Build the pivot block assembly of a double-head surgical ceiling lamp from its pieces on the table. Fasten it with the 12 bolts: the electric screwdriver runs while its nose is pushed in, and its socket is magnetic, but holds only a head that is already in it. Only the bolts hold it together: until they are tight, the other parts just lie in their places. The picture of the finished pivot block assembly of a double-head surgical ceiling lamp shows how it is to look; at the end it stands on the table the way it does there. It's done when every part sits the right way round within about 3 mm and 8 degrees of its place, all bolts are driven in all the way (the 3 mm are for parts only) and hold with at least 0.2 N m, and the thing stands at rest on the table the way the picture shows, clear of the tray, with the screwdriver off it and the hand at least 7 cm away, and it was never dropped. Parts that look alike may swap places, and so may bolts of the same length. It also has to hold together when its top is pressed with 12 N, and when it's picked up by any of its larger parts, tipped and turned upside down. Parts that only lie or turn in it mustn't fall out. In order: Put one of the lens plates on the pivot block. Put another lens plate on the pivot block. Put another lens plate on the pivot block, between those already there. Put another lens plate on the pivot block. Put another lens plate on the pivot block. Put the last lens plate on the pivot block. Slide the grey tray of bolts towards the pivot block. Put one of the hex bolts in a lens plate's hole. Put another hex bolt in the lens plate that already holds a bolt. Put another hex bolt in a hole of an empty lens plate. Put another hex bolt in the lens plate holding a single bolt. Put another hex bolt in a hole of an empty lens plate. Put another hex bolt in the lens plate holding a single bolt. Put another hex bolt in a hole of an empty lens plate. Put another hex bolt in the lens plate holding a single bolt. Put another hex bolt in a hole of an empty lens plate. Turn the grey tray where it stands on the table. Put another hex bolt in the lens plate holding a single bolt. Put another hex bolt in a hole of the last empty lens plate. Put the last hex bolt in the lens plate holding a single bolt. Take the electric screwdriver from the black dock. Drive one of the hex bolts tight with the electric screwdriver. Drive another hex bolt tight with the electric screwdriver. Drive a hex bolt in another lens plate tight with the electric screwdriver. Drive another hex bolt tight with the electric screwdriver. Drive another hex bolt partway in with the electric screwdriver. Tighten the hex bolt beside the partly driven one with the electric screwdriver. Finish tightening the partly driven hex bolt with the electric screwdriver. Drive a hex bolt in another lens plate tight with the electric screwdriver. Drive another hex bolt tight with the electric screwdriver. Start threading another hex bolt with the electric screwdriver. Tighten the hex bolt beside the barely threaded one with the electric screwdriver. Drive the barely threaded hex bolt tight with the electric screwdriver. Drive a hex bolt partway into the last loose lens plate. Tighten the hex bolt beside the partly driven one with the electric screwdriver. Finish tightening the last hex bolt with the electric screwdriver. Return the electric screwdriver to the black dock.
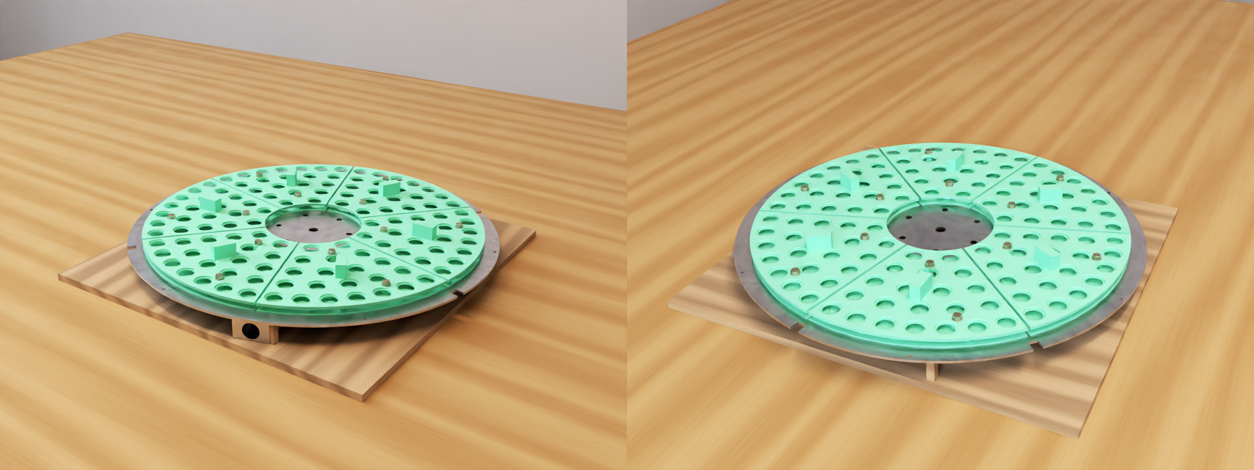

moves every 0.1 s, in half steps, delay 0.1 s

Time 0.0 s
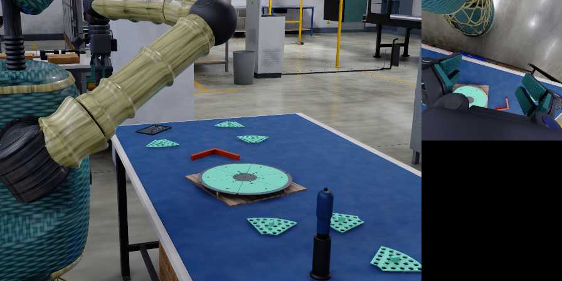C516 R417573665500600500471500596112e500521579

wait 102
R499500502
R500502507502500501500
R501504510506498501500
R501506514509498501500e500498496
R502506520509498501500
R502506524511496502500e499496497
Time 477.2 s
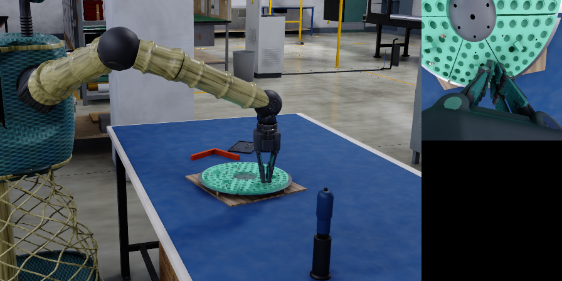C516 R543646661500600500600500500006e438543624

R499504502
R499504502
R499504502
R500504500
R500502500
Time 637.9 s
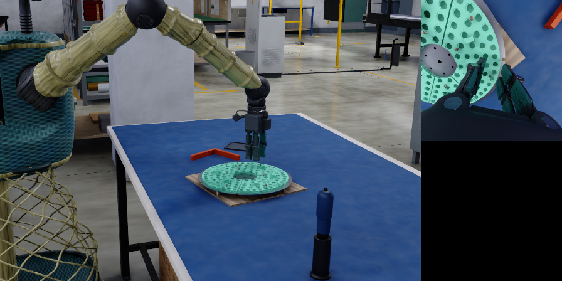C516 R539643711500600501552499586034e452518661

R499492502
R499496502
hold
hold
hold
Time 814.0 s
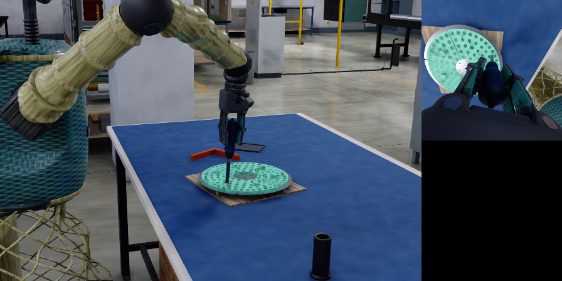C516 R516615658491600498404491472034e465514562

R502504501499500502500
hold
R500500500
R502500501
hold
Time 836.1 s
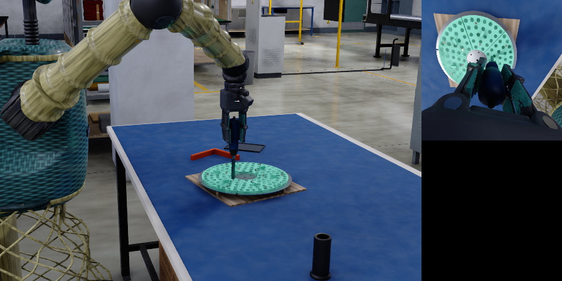C516 R518616671500600501404500472034e469511571

hold
hold
hold
R500506500
hold
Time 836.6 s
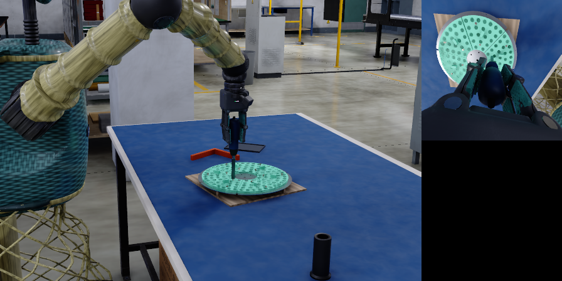C516 R518616671500600501404500472034e469511571

hold
R499506502
hold
hold
hold
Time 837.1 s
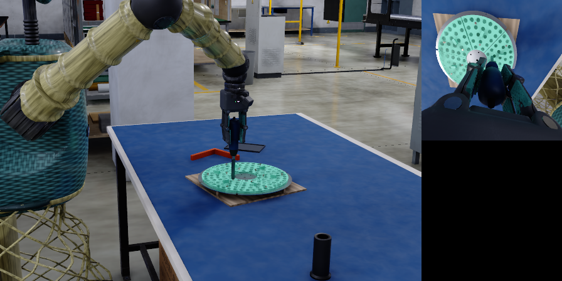C516 R518616671499600501404500472034e469511572

hold
R500506500
hold
hold
hold
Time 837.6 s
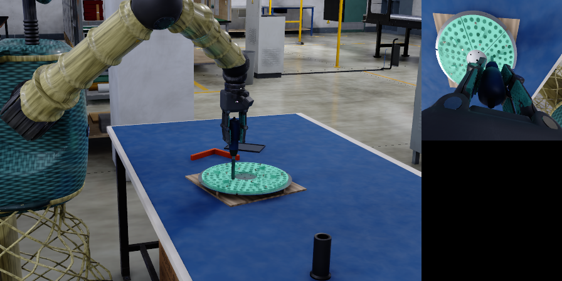C516 R518617671499600501404500472034e469511572

hold
hold
R500506500
hold
hold
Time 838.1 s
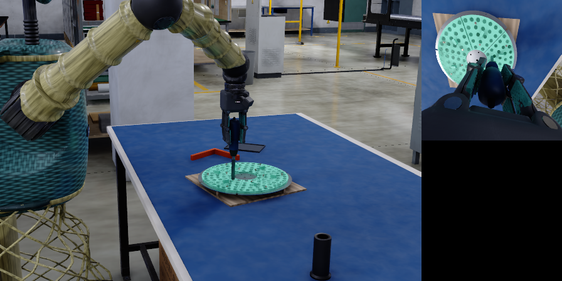C516 R518617671500600501404500472034e469511571

hold
R499506502
hold
hold
hold
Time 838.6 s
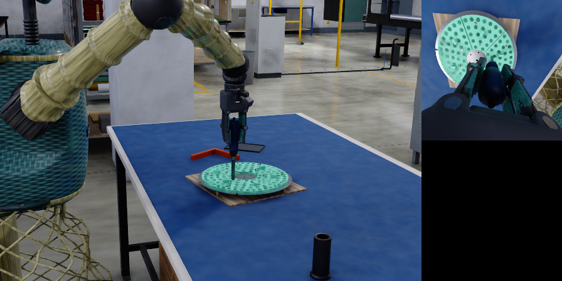C516 R518617671500600501404500472034e469511572

R500506500
hold
hold
hold
hold
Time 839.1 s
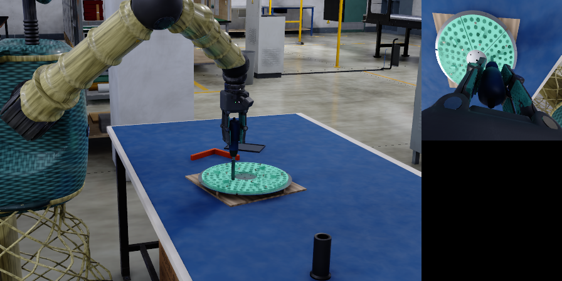C516 R518617671500600501404500472034e469511572

R500506500
hold
R499506502
Re504508498
hold
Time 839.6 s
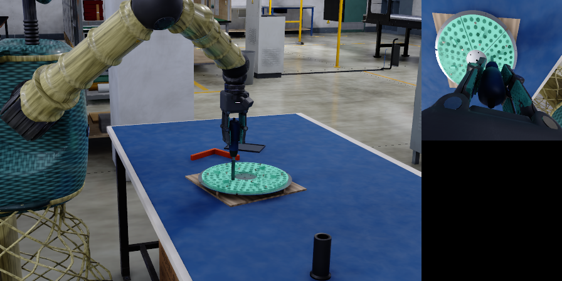C516 R518617671500600501404500472034e469512572

R500506500
hold
hold
hold
hold
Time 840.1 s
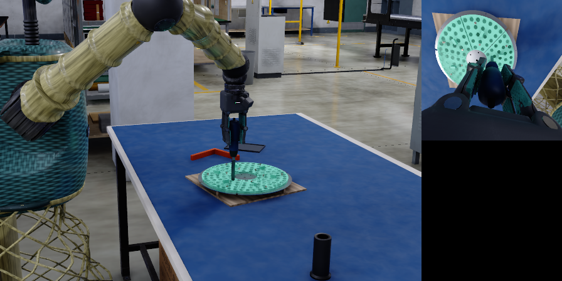C516 R518617671500600501404500472034e469512571

R500506500
hold
hold
R500508500
hold
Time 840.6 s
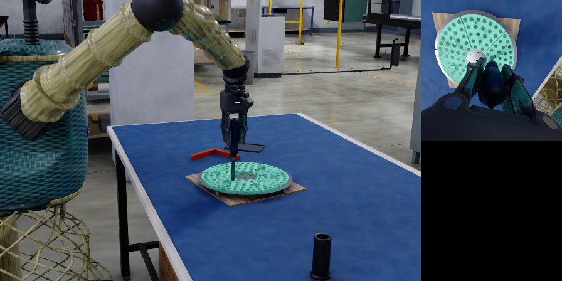C516 R518618671500600501404500472034e469512571

hold
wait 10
R500502500
R500500500
R500498500
R500498500
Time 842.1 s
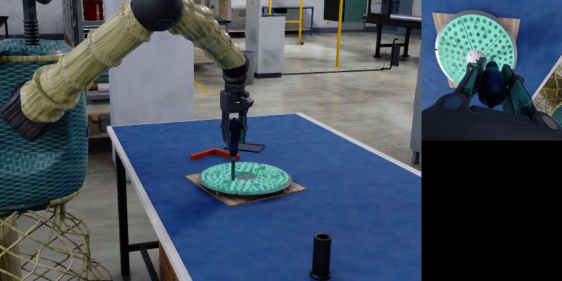C516 R518617671499600502404500472034e469512571

R499498502
R499496502
R498496499
R500494500
hold
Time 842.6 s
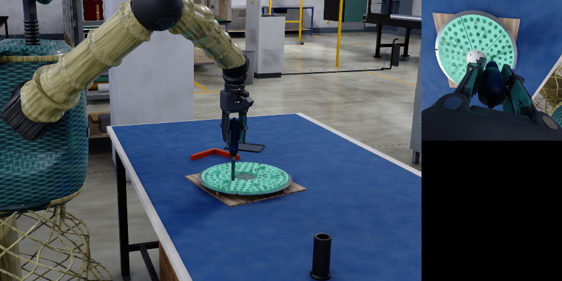C516 R518617671499600502404500472034e469512571

R501492503
R499490502
hold
hold
hold
